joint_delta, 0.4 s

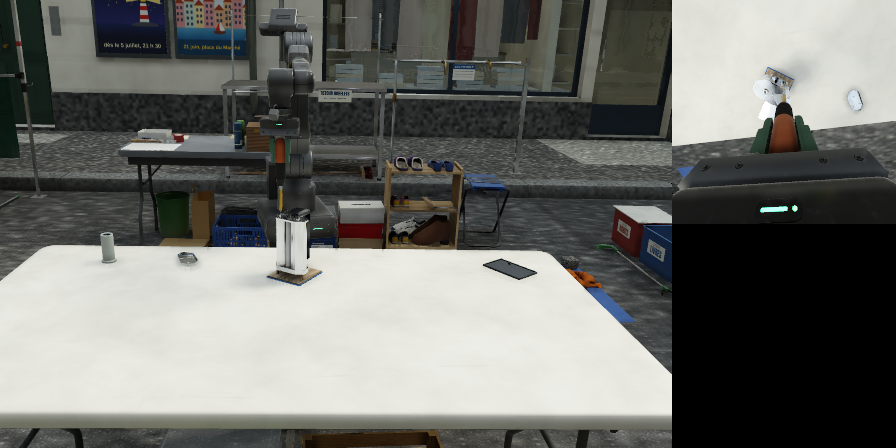R joints 9 21 75 0 85 7, 502 -136 1139, -1 1 -100, -27 -96 0, 30. Torso joints 445. Base. Camera 2268 -432 1518, -92 25 -31, 25 97 2

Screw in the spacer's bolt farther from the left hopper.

R499499497500503501471 B500500500
